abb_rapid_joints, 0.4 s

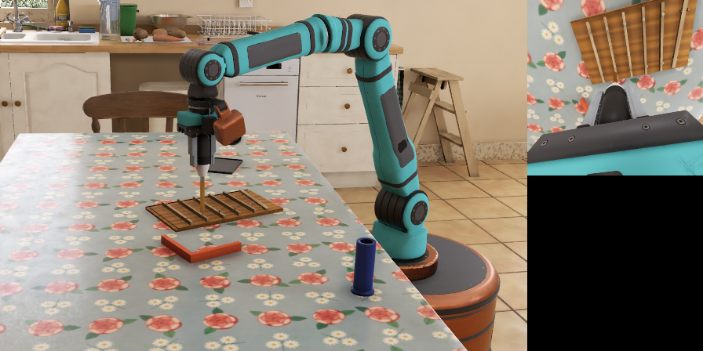R joints 3 18 81 0 81 -85, 840 -35 920, -1 0 -100, -99 14 1, 36. Base. Camera 1828 1266 1395, -64 -70 -30, -74 67 3
MoveAbsJ [2.6,18.1,81.0,0.1,80.7,-84.8], vmax, fine, tool0;
g_MoveTo 36.2;
Set_base [0.0,0.0,0.0];

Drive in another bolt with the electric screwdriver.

MoveAbsJ [2.6,18.1,81.8,0.1,79.9,-84.9], vmax, fine, tool0;
g_MoveTo 26.3;
